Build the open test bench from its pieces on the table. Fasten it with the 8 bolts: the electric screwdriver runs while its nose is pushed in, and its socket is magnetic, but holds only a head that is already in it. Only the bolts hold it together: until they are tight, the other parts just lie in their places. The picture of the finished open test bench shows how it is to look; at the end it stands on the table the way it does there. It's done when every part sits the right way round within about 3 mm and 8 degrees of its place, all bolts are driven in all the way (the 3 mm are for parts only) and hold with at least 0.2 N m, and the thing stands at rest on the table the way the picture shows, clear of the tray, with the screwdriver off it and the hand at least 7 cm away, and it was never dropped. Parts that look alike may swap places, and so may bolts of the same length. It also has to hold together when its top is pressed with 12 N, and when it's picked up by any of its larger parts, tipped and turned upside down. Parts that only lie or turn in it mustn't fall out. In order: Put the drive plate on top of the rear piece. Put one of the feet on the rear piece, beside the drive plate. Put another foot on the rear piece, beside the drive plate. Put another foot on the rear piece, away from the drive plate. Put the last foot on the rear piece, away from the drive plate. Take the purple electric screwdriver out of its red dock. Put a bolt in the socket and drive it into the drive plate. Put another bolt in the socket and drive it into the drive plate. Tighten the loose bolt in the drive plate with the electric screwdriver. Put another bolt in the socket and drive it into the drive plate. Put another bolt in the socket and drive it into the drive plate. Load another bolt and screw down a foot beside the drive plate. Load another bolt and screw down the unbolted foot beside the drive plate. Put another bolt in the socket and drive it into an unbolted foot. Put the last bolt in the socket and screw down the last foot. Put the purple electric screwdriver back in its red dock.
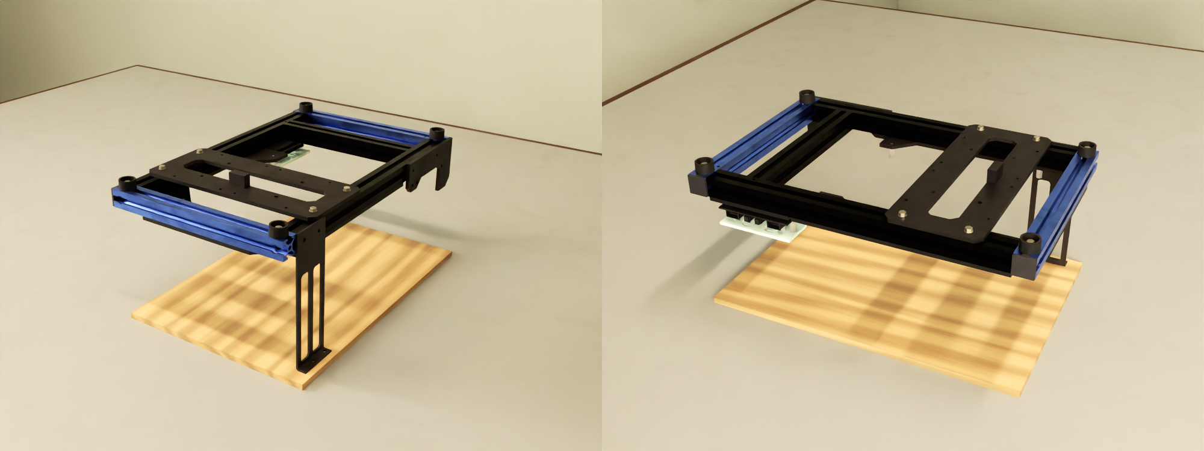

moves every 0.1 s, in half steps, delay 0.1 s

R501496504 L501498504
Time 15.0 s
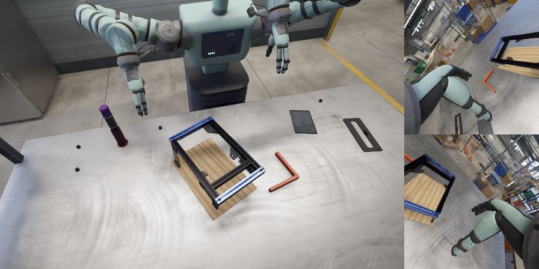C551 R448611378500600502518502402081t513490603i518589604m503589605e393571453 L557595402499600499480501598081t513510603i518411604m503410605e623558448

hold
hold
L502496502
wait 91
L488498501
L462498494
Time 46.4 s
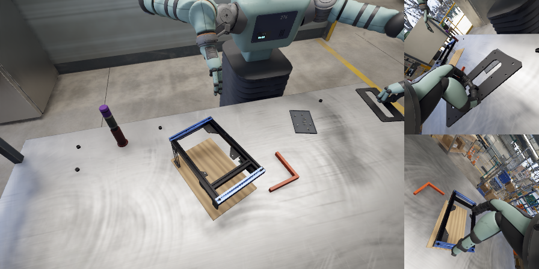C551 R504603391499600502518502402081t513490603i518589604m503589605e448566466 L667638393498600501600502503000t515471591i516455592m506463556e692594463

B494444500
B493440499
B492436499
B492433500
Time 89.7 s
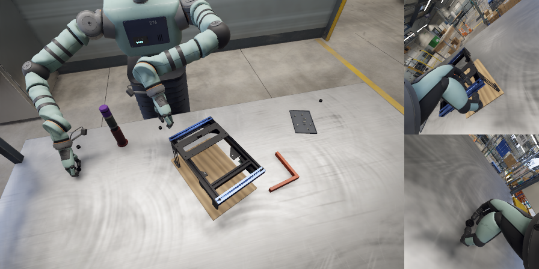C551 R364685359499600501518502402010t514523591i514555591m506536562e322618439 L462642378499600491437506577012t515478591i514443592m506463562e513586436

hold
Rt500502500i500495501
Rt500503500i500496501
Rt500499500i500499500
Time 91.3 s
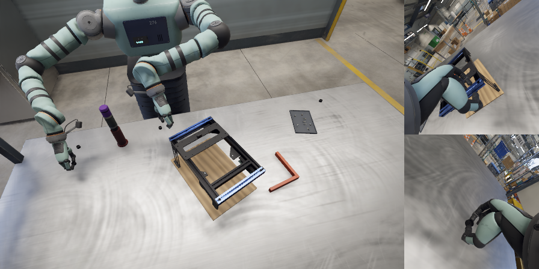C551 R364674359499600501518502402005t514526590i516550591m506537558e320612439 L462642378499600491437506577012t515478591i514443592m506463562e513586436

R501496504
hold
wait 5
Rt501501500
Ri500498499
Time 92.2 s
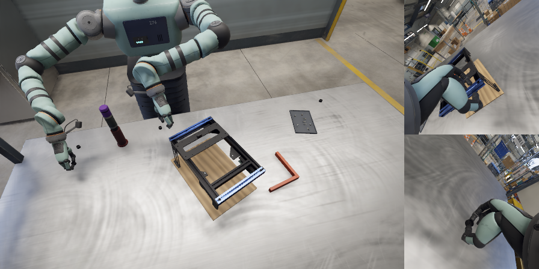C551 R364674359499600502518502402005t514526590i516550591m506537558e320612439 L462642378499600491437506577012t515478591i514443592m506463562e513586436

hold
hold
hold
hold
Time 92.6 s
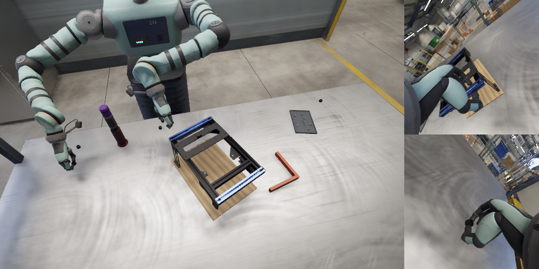C551 R364674359499600502518502402006t515525591i516550591m506537558e320612439 L462642378499600491437506577012t515478591i514443592m506463562e513586436

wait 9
Rt500502499
hold
hold
hold
hold
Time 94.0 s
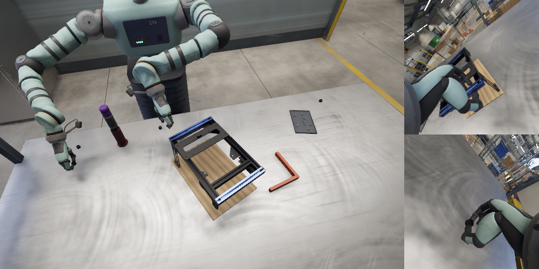C551 R364674359499600502518502402006t515525590i515550591m506537558e320612439 L462642378499600491437506577012t515478591i514443592m506463562e513586436

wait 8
Rt499501500
hold
hold
hold
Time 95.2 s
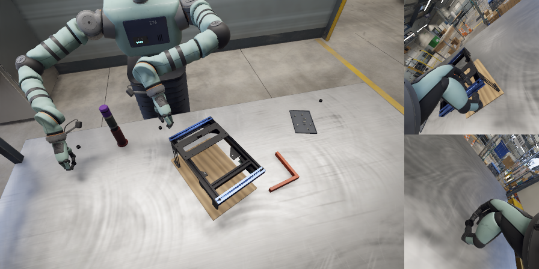C551 R364674359499600502518502402006t514525591i515550591m506537558e320612439 L462642378499600491437506577012t515478591i514443592m506463562e513586436

hold
Rt501502499
hold
hold
hold
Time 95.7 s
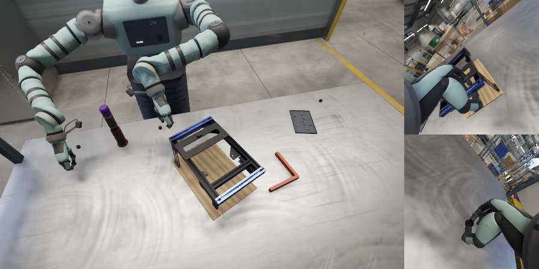C551 R364674359499600502518502402006t515525590i515550591m506537558e320612439 L462642378499600491437506577012t515478591i514443592m506463562e513586436

hold
hold
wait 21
L501488504
L501474504
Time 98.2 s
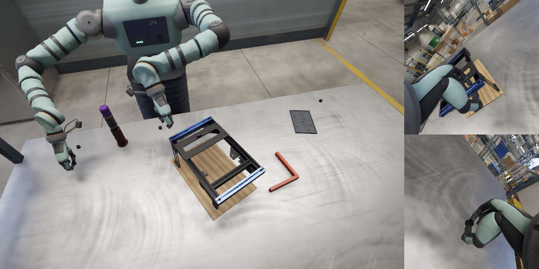C551 R364674359499600502518502402006t515525590i515550591m506537558e320612439 L462642378499600491437506577012t515478591i514443592m506463562e513586436

L502454502
L502430502
L500416498
L492412490
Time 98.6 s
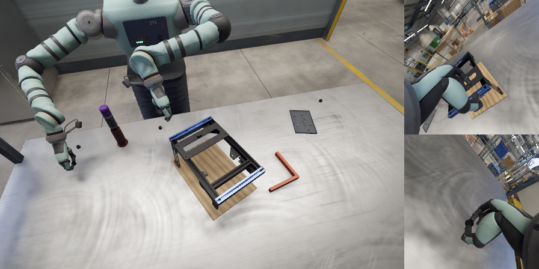C551 R364674359499600502518502402006t515525590i515550591m506537558e320612439 L462630378498600491437506577012t515478591i514443592m506463562e513580436

L482416475
L472426459
L468436450
Ri500497499 L465444444
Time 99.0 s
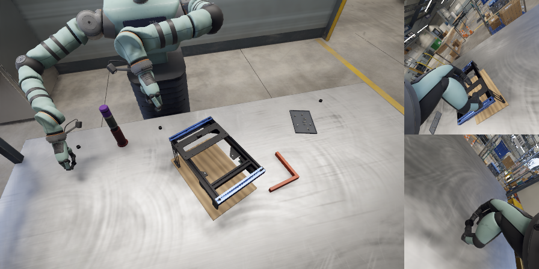C551 R364674359499600502518502402006t515525590i515550591m506537558e320612439 L457613371499600491437506577012t515478591i514443592m506463562e506572436

L469454452
L478466468
L488480484
L497490495
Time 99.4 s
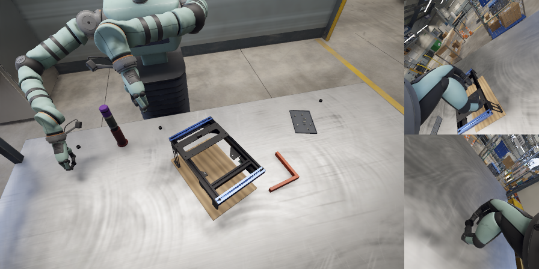C551 R364674359499600502518502402005t515525590i515550591m506537558e320612439 L451605361499600492437506577012t515478591i514443592m506463562e491570435

hold
hold
hold
Rt499501500
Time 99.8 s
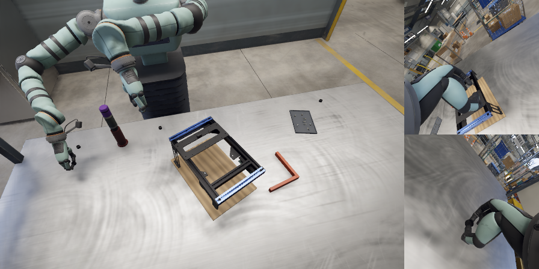C551 R364674359499600502518502402005t515525590i515550591m506537558e320612439 L450605360498600491437506577012t515478591i514443592m506463562e489570435

hold
hold
Rt500502499
hold
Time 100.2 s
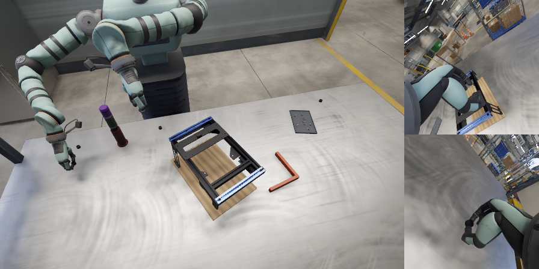C551 R364674359499600502518502402006t514525591i515550591m506537558e320612439 L450605360499600491437506577012t515478591i514443592m506463562e489570435

hold
hold
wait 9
Rt501502499
hold
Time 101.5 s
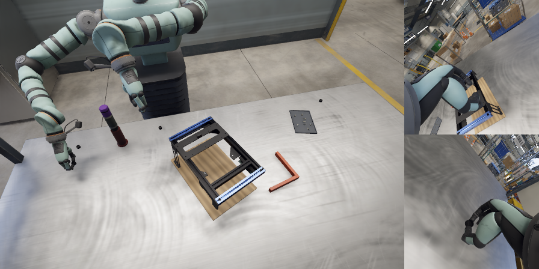C551 R364674359499600502518502402006t514525591i515550591m506537558e320612439 L450605360499600491437506577012t515478591i514443592m506463562e489570435

hold
hold
hold
hold
R502490502
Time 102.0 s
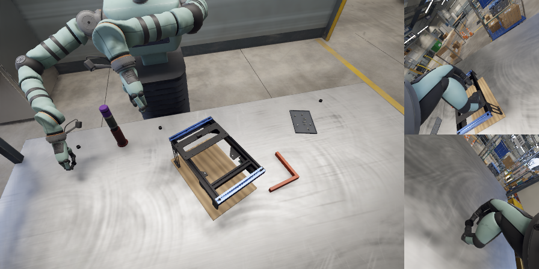C551 R364674359499600502518502402005t515525591i515550591m506537558e320612439 L450605360499600491437506577012t515478591i514443592m506463562e489570435

R502478502
R503458503
R501436504
R500418502
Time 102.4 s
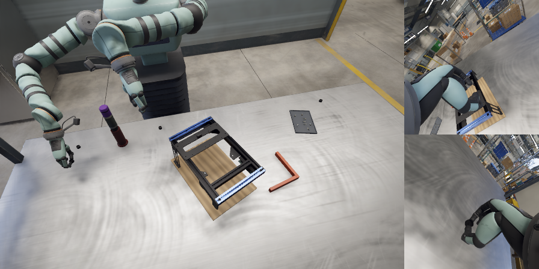C551 R364670359499600501518502402005t515525591i515550591m506537558e319610439 L450605360499600491437506577012t515478591i514443592m506463562e489570435

R502406502
R505404503
R507410503
R519420502500502500500
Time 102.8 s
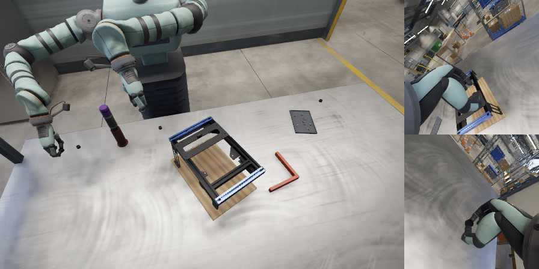C551 R364649359499600501518501402005t515525591i515550591m506537558e317600439 L450605360499600491437506577012t515478591i514443592m506463562e489570435

R541442507500504500500
R562464511500504500500
R581482515500506500500
R591492514500508500500
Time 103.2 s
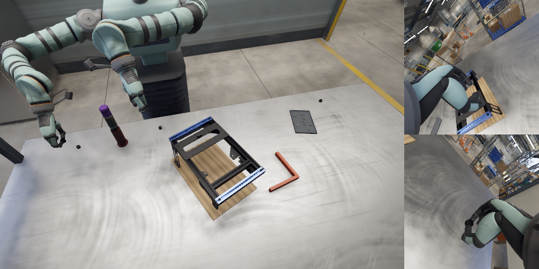C551 R375638360499600501515501401005t515525591i515550591m506537558e319596436 L450605360499600491437506577012t515478591i514443592m506463562e489570435

R596496515500506500500
R598496515500506500500t499502499
R596496515500508500500
R596496515500506500500
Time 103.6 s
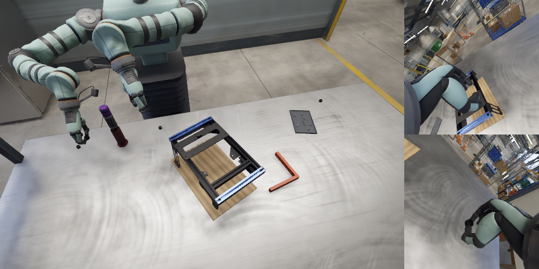C551 R396638363499600502509502400005t514525590i515550591m506537558e330599426 L450605360499600491437506577012t515478591i514443592m506463562e489570435

R596494515500506500500
R595494514500508500500
R595496514500508498500
R594496516498506498500
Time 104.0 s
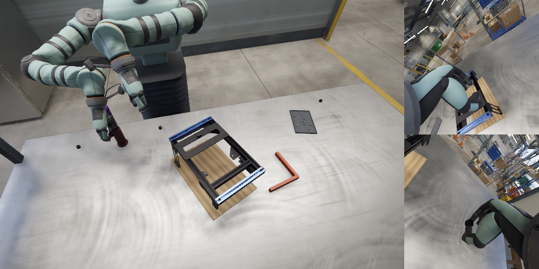C551 R417638365500600502503502400005t514525590i515550591m506537558e346601417 L450605360499600491437506577012t515478591i514443592m506463562e489570435

R594496516498506500500t501501500
R596496515500506500500
R596496515500506500500
R593496514498508500500t500502499i500498500
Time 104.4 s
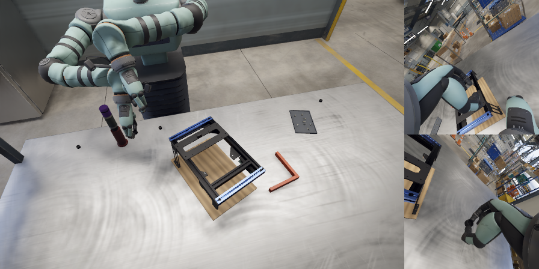C551 R438638368500600502498502400006t515525591i515550591m506537558e364601411 L450605360499600491437506577012t515478591i514443592m506463562e489570435

R591498514498508498500
R585504516500506498500
R568516511500504500500
R547524508
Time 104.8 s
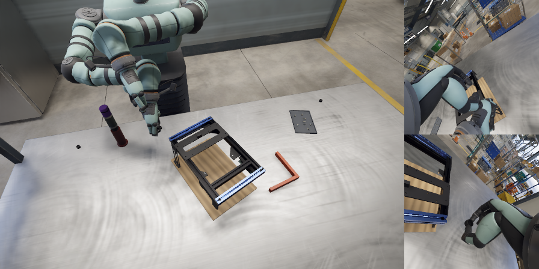C551 R457639370499600502493502400005t514525591i515550592m506537558e385601411 L450605360499600491437506577012t515478591i514443592m506463562e489570435

R524526507498502498500
R509520504
R500510502
hold
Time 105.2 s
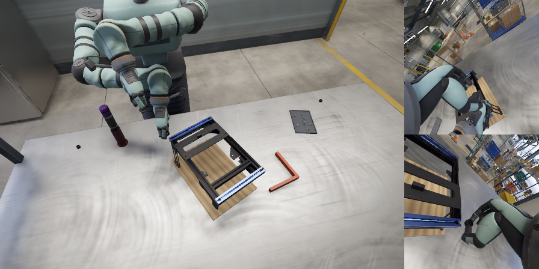C551 R462644371500600501491501400005t514525591i515550592m506537558e392603412 L451605360498600491437506577012t515478591i514443592m506463562e489570435

hold
hold
Ri500498498
hold
hold
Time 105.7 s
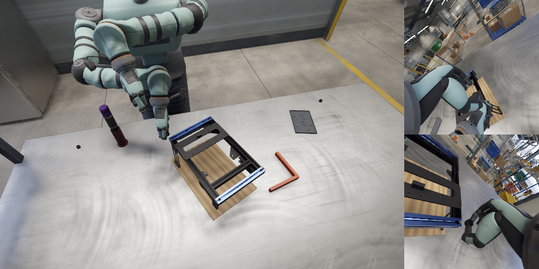C551 R462645371500600501492501400005t514525591i515550592m506537558e392604412 L450605360498600491437506577012t515478591i514443592m506463562e489570435

Ri500498499
hold
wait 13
R505500503
R509504502
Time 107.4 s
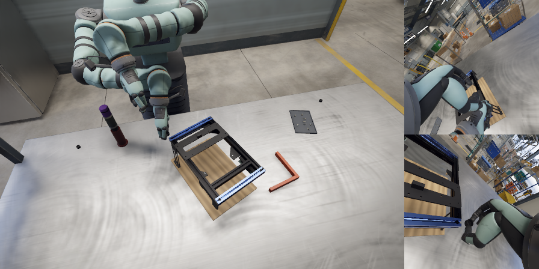C551 R462645371500600501492501400005t514525590i515550591m506537558e392604412 L450605360498600491437506577012t515478591i514443592m506463562e489570435

R513508503
R513512503
R511512502
R509508502
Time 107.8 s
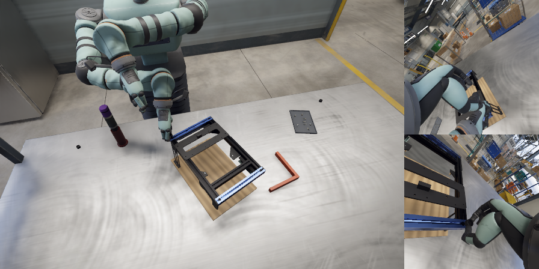C551 R465648371500600501492501400005t514525590i515550591m506537558e395605413 L450605360498600491437506577012t515478591i514443592m506463562e489570435

R502506502
R500506502
R498504502
hold
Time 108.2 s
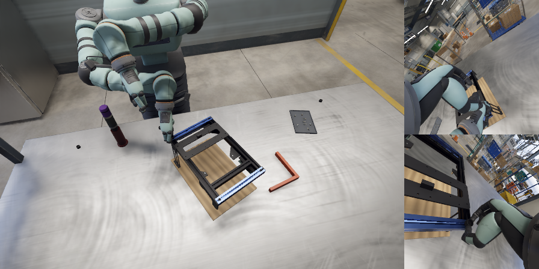C551 R466650370500600501492501400005t514525590i515550591m506537558e396606414 L450605360498600491437506577012t515478591i514443592m506463562e489570435

R501498504
hold
hold
hold
hold
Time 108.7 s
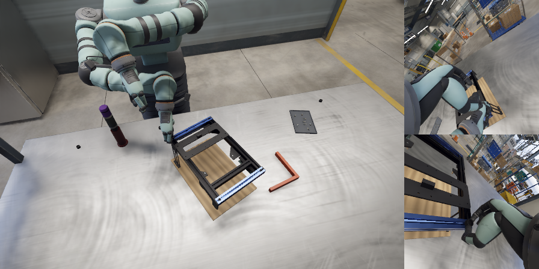C551 R466650370500600501492501400005t514525590i515550591m506537558e396606414 L450605360498600491437506577012t515478591i514443592m506463562e489570435

Rt500501500i500499500
Rt500499500i500501500
hold
Rt500498500i500502500
Rt500498500i500502500
hold
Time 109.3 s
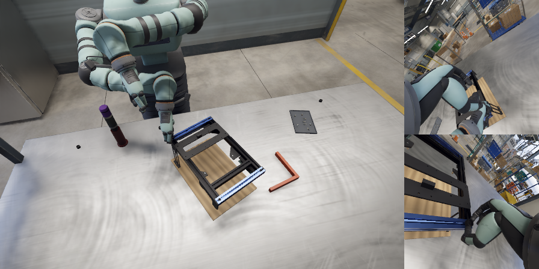C551 R466650370500600501492501400007t514524591i515551591m506537558e396606414 L450605360498600491437506577012t515478591i514443592m506463562e489570435

R498496502t499497500i499505500m500500501
Rt500498500
Rt500499500m500500502
Rm500500503
R500494502
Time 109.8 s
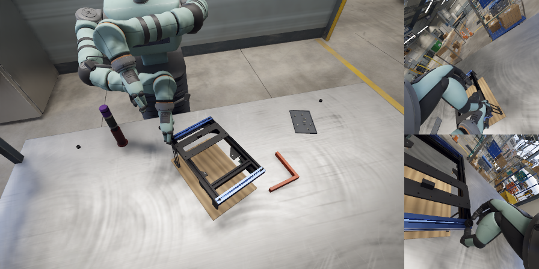C551 R466650370500600501492501400013t514521591i514556591m506536559e396606414 L450605360498600491437506577012t515478591i514443592m506463562e489570435

R500490502
R498484502m500500501e502488498
R495478503t500499500i500502500
R487478505
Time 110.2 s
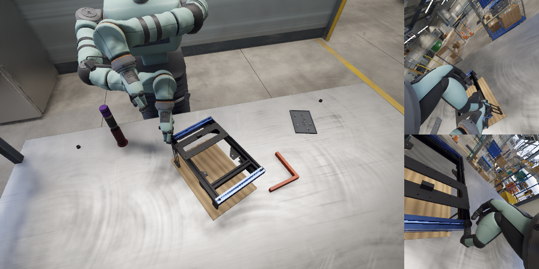C551 R466649370500600501492501400013t514521591i514557591m506536561e396605413 L450605360498600491437506577012t515478591i514443592m506463562e489570435

R476480503t500499500
R476484503t500499500i500502500
R480488502t500499500
R486492503
